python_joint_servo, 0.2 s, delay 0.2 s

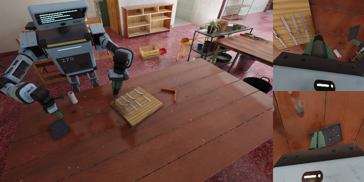R joints 90 37 -69 95 -107 88 -53, 541 -176 73, 5 15 -99, 96 27 8, 2. L joints 101 23 -42 65 70 -115 28, 622 216 241, -5 -23 -97, -8 -97 24, 34. Torso joints 403. Base. Camera 1260 88 766, -70 29 -66, 40 91 -3
right.servo_j([1.579, 0.654, -1.200, 1.653, -1.874, 1.529, -0.933])
right.gripper.move(0.002)
left.servo_j([1.769, 0.402, -0.726, 1.130, 1.221, -2.007, 0.484])
left.gripper.move(0.034)
torso.move(0.403)
base.move(0.000, 0.000, 0.000)

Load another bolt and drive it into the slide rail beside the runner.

right.servo_j([1.509, 0.573, -1.130, 1.712, -1.884, 1.395, -0.652])
right.gripper.move(0.000)
left.servo_j([1.719, 0.558, -0.756, 1.326, 1.622, -1.881, 0.540])
left.gripper.move(0.000)
